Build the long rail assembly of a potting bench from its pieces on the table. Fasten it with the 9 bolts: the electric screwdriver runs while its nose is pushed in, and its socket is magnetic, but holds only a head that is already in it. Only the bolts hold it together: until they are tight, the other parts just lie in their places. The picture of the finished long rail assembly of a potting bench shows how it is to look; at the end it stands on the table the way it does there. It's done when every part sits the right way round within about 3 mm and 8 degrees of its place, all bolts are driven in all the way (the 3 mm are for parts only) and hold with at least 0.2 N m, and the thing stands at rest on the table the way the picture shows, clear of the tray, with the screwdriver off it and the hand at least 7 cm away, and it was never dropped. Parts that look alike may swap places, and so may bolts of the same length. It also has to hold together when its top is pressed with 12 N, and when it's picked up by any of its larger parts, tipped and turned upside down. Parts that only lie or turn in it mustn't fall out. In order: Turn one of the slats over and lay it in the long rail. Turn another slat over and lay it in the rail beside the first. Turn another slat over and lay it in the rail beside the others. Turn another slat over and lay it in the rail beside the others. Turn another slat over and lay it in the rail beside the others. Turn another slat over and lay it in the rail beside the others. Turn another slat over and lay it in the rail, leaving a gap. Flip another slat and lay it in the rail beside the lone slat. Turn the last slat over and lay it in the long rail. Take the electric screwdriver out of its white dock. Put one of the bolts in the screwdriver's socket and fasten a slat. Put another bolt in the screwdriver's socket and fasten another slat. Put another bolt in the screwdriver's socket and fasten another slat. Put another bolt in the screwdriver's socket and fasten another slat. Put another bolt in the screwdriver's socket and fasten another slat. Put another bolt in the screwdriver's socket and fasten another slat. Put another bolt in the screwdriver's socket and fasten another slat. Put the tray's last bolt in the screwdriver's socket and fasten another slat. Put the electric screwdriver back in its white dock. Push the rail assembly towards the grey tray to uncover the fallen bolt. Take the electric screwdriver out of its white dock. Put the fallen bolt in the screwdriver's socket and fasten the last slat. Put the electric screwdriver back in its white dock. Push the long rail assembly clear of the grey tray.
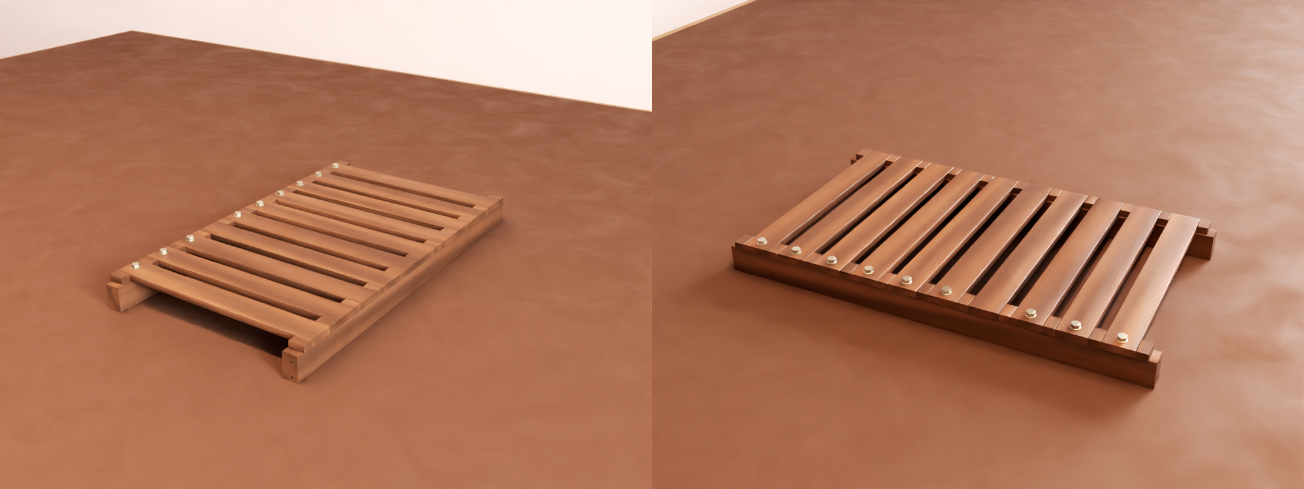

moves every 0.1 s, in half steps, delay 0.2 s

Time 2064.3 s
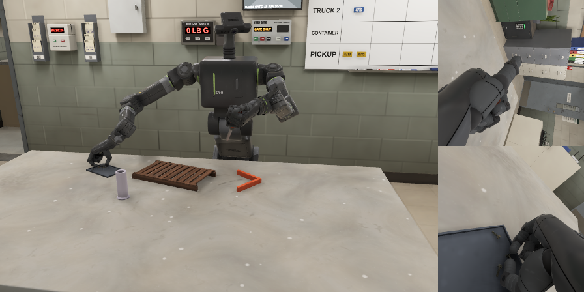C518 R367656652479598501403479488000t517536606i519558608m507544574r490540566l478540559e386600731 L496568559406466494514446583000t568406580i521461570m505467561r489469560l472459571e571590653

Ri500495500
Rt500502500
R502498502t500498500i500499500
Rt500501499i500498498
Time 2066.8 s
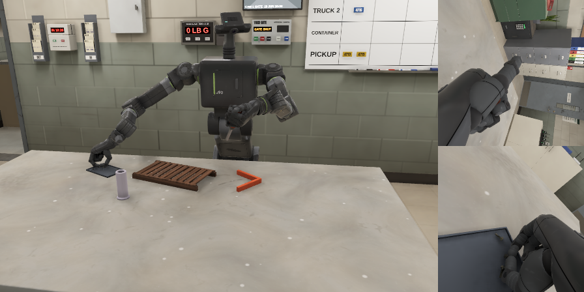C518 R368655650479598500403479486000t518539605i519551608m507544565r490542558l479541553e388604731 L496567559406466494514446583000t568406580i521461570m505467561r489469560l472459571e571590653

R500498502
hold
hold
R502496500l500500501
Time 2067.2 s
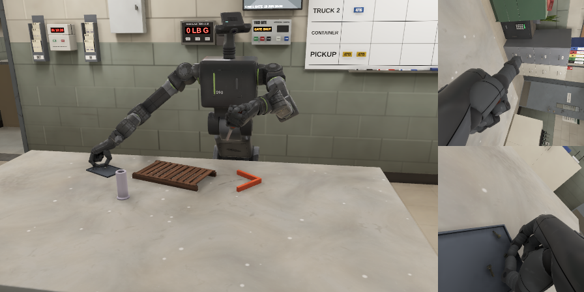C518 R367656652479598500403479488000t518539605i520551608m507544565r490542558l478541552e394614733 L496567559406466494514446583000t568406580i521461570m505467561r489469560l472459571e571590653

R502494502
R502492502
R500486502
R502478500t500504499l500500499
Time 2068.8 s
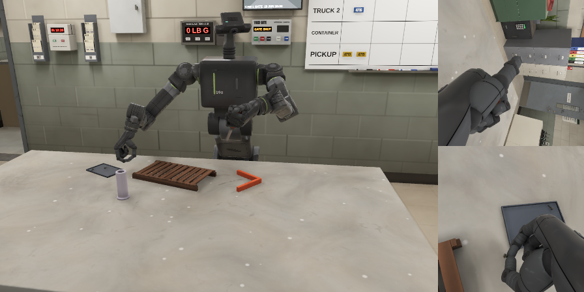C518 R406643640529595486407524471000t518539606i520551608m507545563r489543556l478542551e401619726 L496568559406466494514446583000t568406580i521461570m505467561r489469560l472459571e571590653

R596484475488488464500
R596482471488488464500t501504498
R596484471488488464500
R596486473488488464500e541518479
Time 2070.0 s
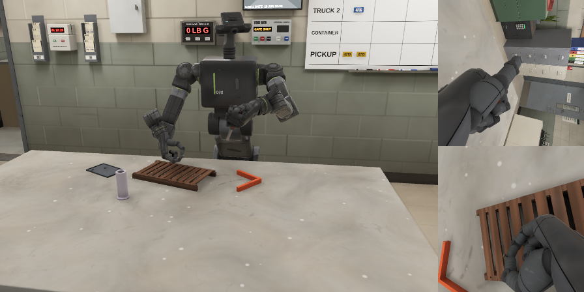C518 R466630624590541485458569441000t518539606i520551608m507545563r489543556l478542551e428631713 L496568559406466494514446583000t568406580i521461570m505467561r489469560l472459571e571590653

R596486473488490464500e512494483
R596484473488488464500e509490479
R596484471488488464500e507484471
R594486471488490464500e514482465
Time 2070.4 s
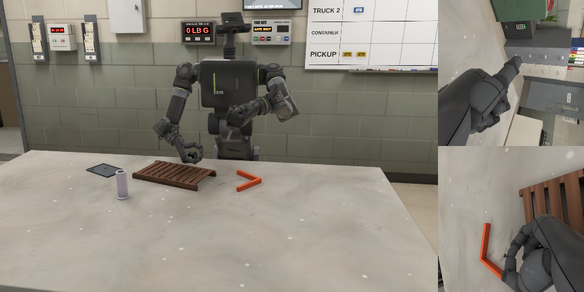C518 R486626618598516490482571433000t518539606i520551608m507545563r489543556l478542551e434632709 L496568559406466494514446583000t568406580i521461570m505467561r489469560l472459571e571590653

R577488477489492471500e518484470
R558490485492494479500
R531494494497498490500
R512496499498500496500
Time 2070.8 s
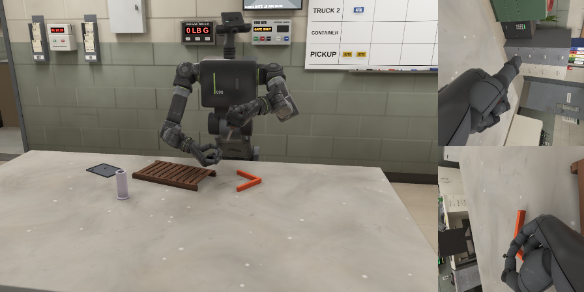C518 R503623613600492498503568427000t518539606i520551608m507545563r489543556l478542551e437628703 L496568559406466494514446583000t568406580i521461570m505467561r489469560l472459571e571590653

hold
Ri500497498
Rt501504497
hold
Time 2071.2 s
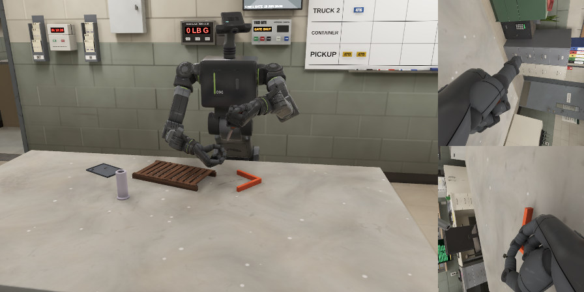C518 R505622612599489498506567426000t518539606i519551608m507545563r489543556l478542551e440628702 L496568559406466494514446583000t568406580i521461570m505467561r489469560l472459571e571590653

hold
hold
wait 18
Ri500497499
hold
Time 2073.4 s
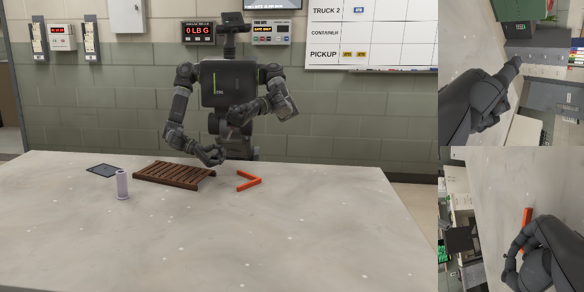C518 R505622612599489498506567426000t518539606i519551608m507545563r489543556l478542551e440628702 L496568559406466494514446583000t568406580i521461570m505467561r489469560l472459571e571590653

hold
Rt500505497
hold
hold
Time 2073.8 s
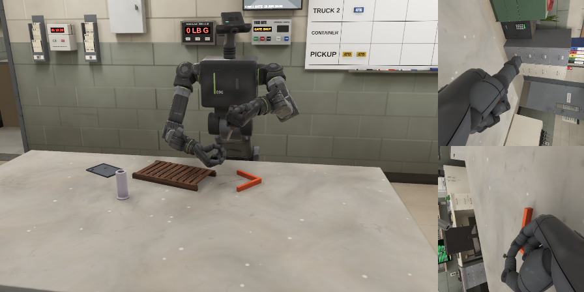C518 R505622612599489498506567426000t518539606i519551608m507545563r489543556l478542551e440628702 L496568559406466494514446583000t568406580i521461570m505467561r489469560l472459571e571590653

hold
Ri501496498
hold
hold
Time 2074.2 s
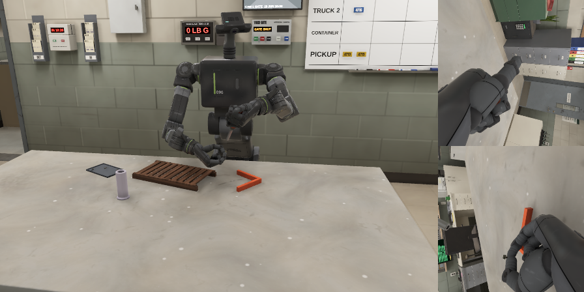C518 R505622612599489498506567426000t517539605i519551609m507545563r489543556l478542551e440628702 L496568559406466494514446583000t568406580i521461570m505467561r489469560l472459571e571590653

Rt501502500i501496497
Rm500500501r500500501l501499501
hold
Rm500499502
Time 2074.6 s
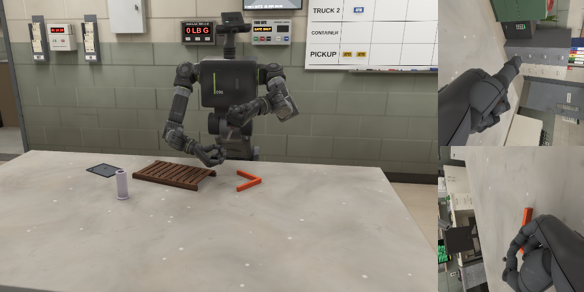C518 R505622612599489498506567426000t517541604i520551609m507545563r489543556l478542551e440628702 L496568559406466494514446583000t568406580i521461570m505467561r489469560l472459571e571590653

Rr500500501
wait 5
Rl500500501 L499498506
R500496502500496498500 L496504514500504500500
R502496502500494496500 L491512525498510502500
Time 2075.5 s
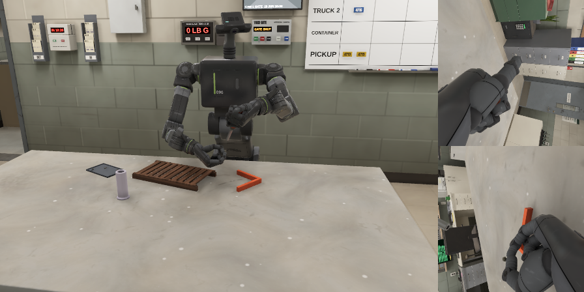C518 R505622612599489498506567426000t518541605i520551609m507544565r490543558l478541552e440628702 L496568559406466494514446583000t568406580i521461570m505467561r489469560l472459571e571590653

R502496502501490492500 L487522539496514502500
R500498502501486488500l501500500 L484532548494518501500
R500498500502484486500 L484532552494520503500
R500498500500486486500 L482530550494522503500
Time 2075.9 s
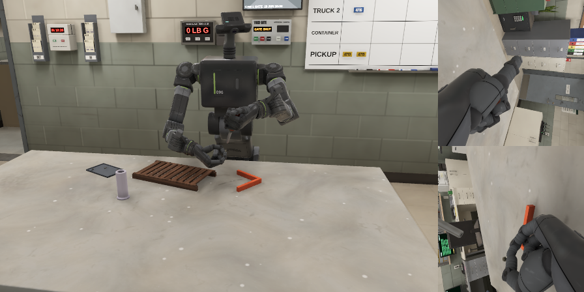C518 R505622612599485503513567427000t518541605i520551609m507544565r490543558l478541553e441627701 L495571565407465501521448583000t568406580i521461570m505467561r489469560l472459571e571594655

R500496502499490490500 L483524542496518504500
R500498502501492494500 L486516533496512502500m500497495
L492506519498506500500
hold
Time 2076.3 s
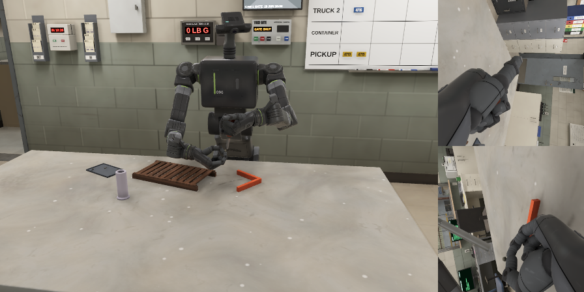C518 R504622612596476512525566429000t518541605i520551609m507544565r490543558l479541553e444625697 L492578575409462515533452581000t568406580i521461570m505467561r489469560l472459571e571601658

hold
Ll500500498
hold
hold
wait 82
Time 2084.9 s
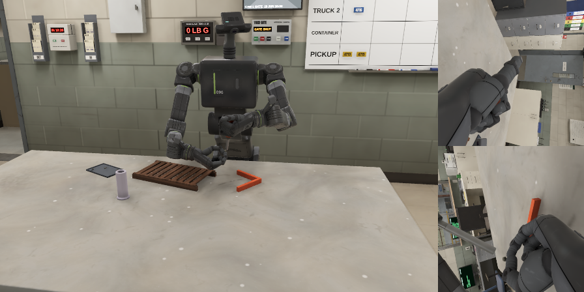C518 R504622612596476513526566430000t518541605i520551609m507544565r490543558l479541553e444624696 L491579576409462517534453581000t568406580i521461570m505468561r489469560l472459571e571602659

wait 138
R487498507502502504500m500500502r500499502l500499501 L500496502
R470500513503502512500m500500503r500499503l500499502 L500496500
R446504518503506523500m500500504r500499503l500499503 L500494500
R425506521505508529500l501500502 L500494500500498498500
R412506526508510535500i500497497m500500502r500499501 L500492498
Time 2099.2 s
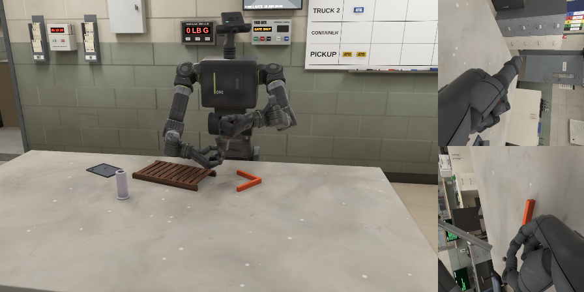C518 R501622613598481512521568430000t518541605i520551609m507544567r490542560l478540554e442625697 L491579576409462517534453581000t568406580i521461570m505468561r489469560l472459571e571602658

R414506528508508535500t500501501i500500498m500500503r500500502l500500502 L500492496502498498500
R414506528508510537500t500497502i499504499m499500504r500500502l500499503e420480527 L501490494502496498500
R416510528508510537500t500499502i499503499m499500502r500500502 L503490494
R416508526508510537500t500495502i499504499m500500502r500500502 L505488493500496498500
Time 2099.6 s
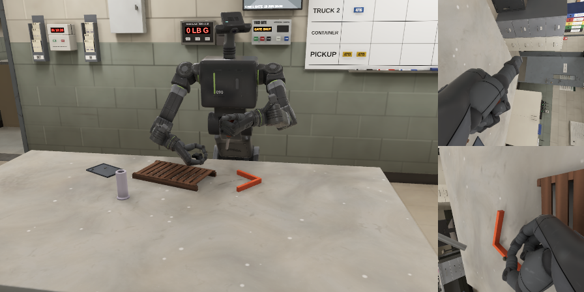C518 R484625618600506504499574433000t517541605i519553609m507544571r490541563l479540557e426624703 L491578575408463515533452581000t568406580i521461570m505468561r489469560l472459571e571601658

R418506527508508537500t500498501i500502500l500500501 L505488491502494498500
R418504527508508537500t500497500i500502500 L505488489502494498500
R414506528508508537500t500499500r500499501 L505486489502494498500
R416506528508508535500t500499500i500501501 L505484489502494498500
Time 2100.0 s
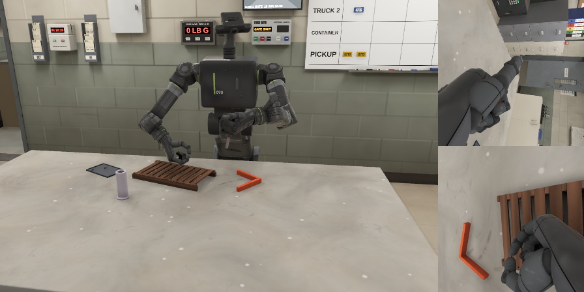C518 R467628623595532498474574439000t517538607i519556608m506544574r490541565l478539559e412619709 L492576572408463512530451582000t568406580i521461570m505468561r489469560l472459571e571600657

R416506528508510535500t500499500i499501500 L506486487502494498500
R417504524508510537500 L508486487502494498500
R419506523508510537500i500501500 L506486487502494498500
R421506523508508537500t500499500i500501500 L508484487500492498500
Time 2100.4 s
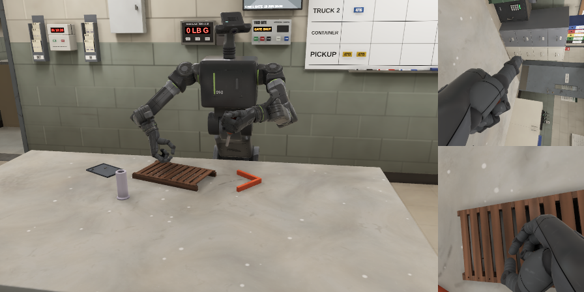C518 R450631628583556494451568445000t517536606i518557608m507544574r490540566l478539559e402613714 L493574569407464507526450583000t568406580i521461570m505468561r489469560l472459571e571598656

R421506525510508537500i500501500 L507486489502492496500
R419504525508510537500t500499500i500501500 L507484489502494496500
R419506525508510537500t500499500 L508484487502494498500
R416508526508510537500i499501500 L508486487502494498500
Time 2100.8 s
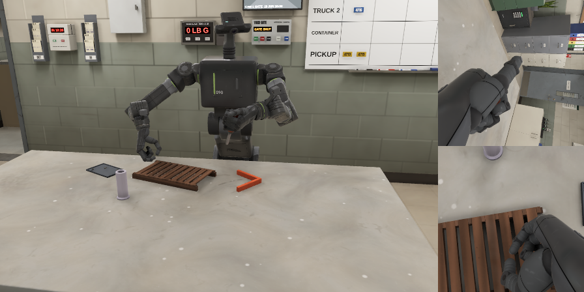C518 R433633632564576494431555453001t517535606i518558608m507544574r490540566l478539559e395606717 L494572566406465502521448583000t568406580i521461570m505468561r489469560l472459571e571595655

R421510525508510537500t500499500 L505488491502494498500
R423510525508510537500t500499500i500501500 L505486493
R421508525510510537500i500501500e483478510 L507488493500496498500
R421508525508510537500t500499500i500501500 L507490493502496498500
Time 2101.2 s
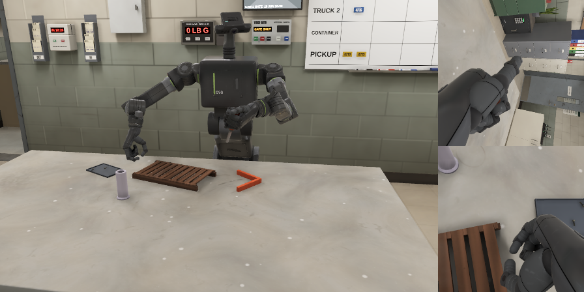C518 R416637636541591494415536461002t517535606i518559608m507544574r490540566l478539559e390602721 L495570562406466498518447583000t568406580i521461570m505468561r489469560l472459571e570593654

R419510525507510539500i500501500 L505492493502496498500
R421510525508510537500 L505492495
R423510525508510537500 L504492498500498500500
R433508522506508533500 L504494498
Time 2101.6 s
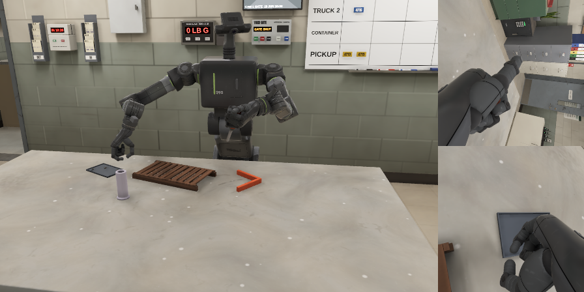C518 R398641641515599497406514469003t517534606i518560608m507544574r490540566l478539559e387598723 L495568560406467496515447583000t568406580i521461570m505468561r489469560l472459571e570591653

R452506516505506525500 L504494498502498498500
R473502511504504515500
hold
hold
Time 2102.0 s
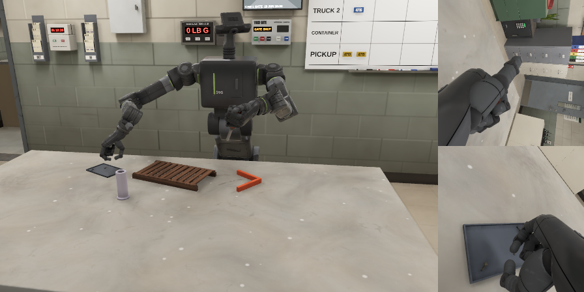C518 R385644645495600502403496475004t517534606i518561608m507544574r490540566l478539559e386597725 L496568559406467495514446583000t568406580i521461570m505468561r489469560l472459571e570590653

hold
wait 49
R500500502
R489510507498502500500
R477520511498506500500
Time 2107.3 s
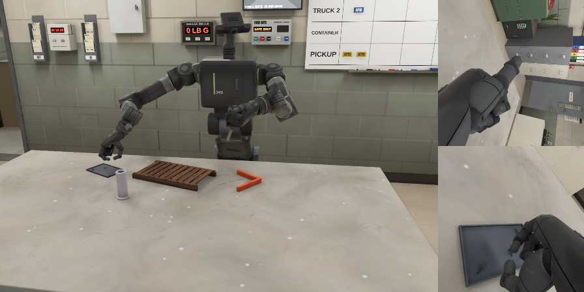C518 R384644645494600502403495475004t517534606i518561608m507544574r490540566l478539559e386597725 L496568559406467495514446583000t568406580i521461570m505468561r489469560l472459571e570590653

R462532516500508500500 L502496502
R458536515500508502500
R470534513500506502500e499502506
R489524507
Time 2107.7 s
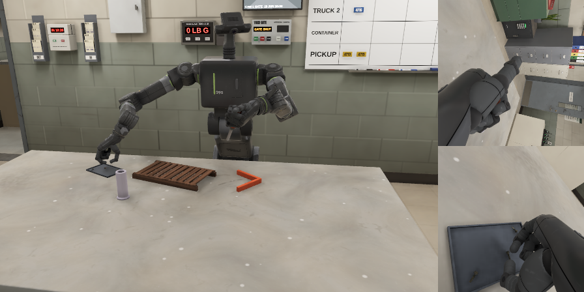C518 R378650647494600502402495479004t517534606i518561608m507544574r490540566l478539559e385597727 L496568559406467495514446583000t568406580i521461570m505468561r489469560l472459571e570590653

R500510504
hold
hold
hold
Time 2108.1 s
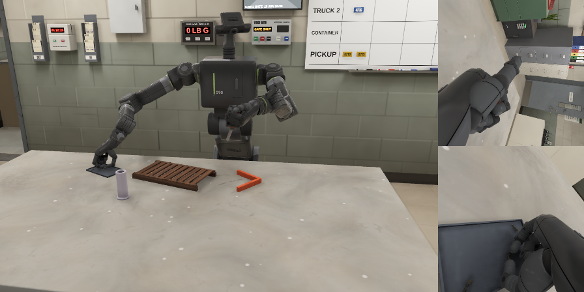C518 R375655648494600502402494481004t517534606i518561608m507544574r490540566l478539559e385598728 L496568559406467495514446583000t568406580i521461570m505468561r489469560l472459571e570590653

hold
hold
R502498500
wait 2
R502498502
R502500502
Rt500503500i500497500
Rt500505500i500495500
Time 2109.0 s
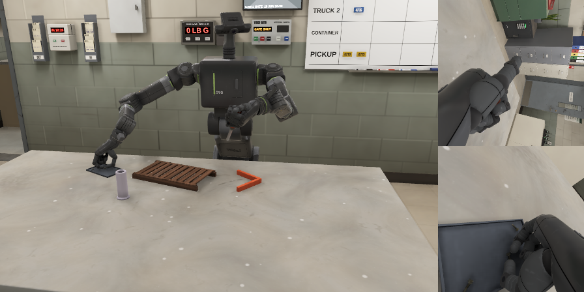C518 R375655648494600502402494481004t517534606i518561608m507544574r490540566l478539559e385598728 L496568559406467495514446583000t568406580i521461570m505468561r489469560l472459571e570590653

hold
Ri500495500
Ri500495500
R502500500t500501500
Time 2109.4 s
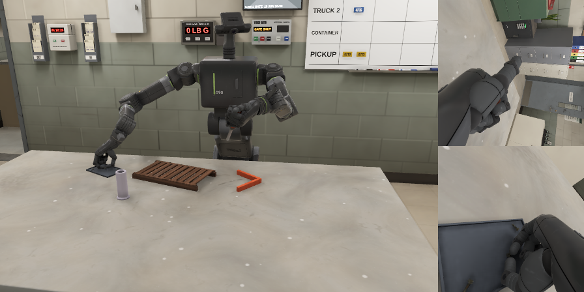C518 R375655648494600502402494481000t517538606i518557608m507544574r490540566l478539559e385598728 L496568559406467495514446583000t568406580i521461570m505468561r489469560l472459571e570590653

Rt500503500i500497500
Rt500499500i500499500
R504500502t501502498i501498498m500500499r500500499 L502498502500500500500
Rt501504497i501496497m500500497r500500497l501500497
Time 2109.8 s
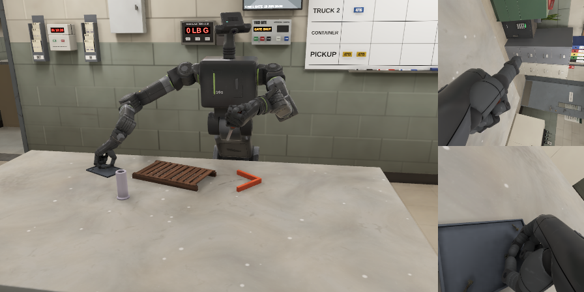C518 R375655648494600502402494481000t517539607i519553608m507544574r490540566l478539559e386598728 L496568559406467495514446583000t568406580i521461570m505468561r489469560l472459571e570590653

L502496502
Rm500500497r500500497
R502498502m500500497r500500497l501501498
Rm500500497l501501498
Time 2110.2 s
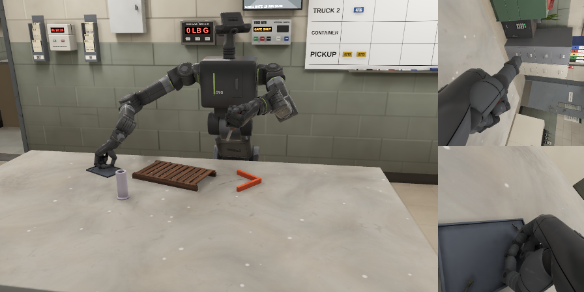C518 R375655648494600502402494481000t518539606i519552607m507544571r490540563l479539557e386598728 L496568559406467495514446583000t568406580i521461570m505468561r489469560l472459571e570590653

Rm500500497r500500497l500500498
Rm500500497l500500498
Rm500500497r500501497l500500498
Rm500500497l500501498
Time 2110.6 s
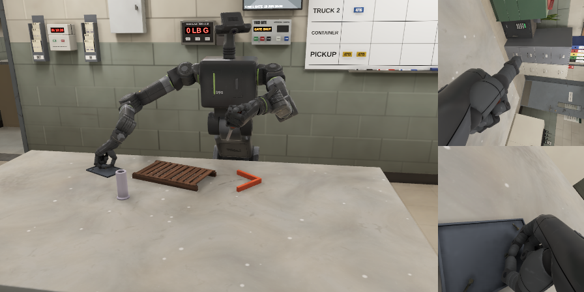C518 R375655648494600502402494481000t518539606i519552607m507544568r490540560l479540555e386598728 L496568559406467495514446583000t568406580i521461570m505468561r489469560l472459571e570590653

Rm500500497r500501498l500501498
Rm500501498r500501498e542576505
Ri500496499l500501499
Rr500501499
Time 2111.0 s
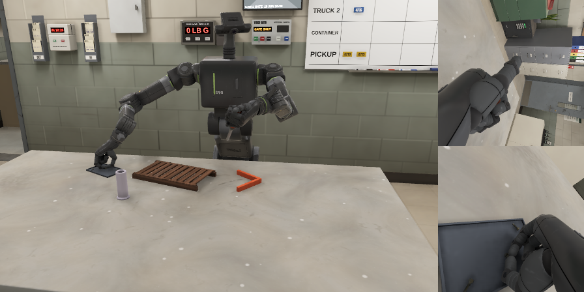C518 R375655648494600502402494481000t518539606i519552607m507544564r490541558l479541552e386598728 L496568559406467495514446583000t568406580i521461570m505468561r489469560l472459571e570590653

Rt500503499i501497499r500501500
Rm500500501r500501501l500500501
Rm500500502
hold
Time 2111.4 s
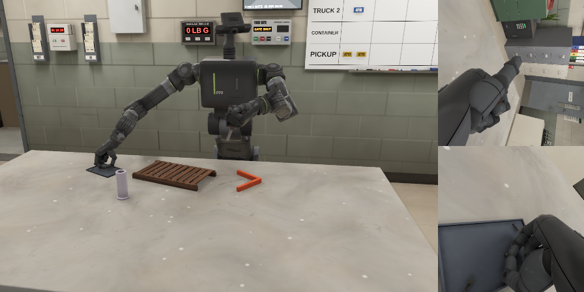C518 R375655648494600502402494481000t518539606i519552608m507545563r490542556l478542551e391608729 L496568559406467495514446583000t568406580i521461570m505468561r489469560l472459571e570590653

R502498500r500500501
R502496500l501499501
R502494500
R502490500
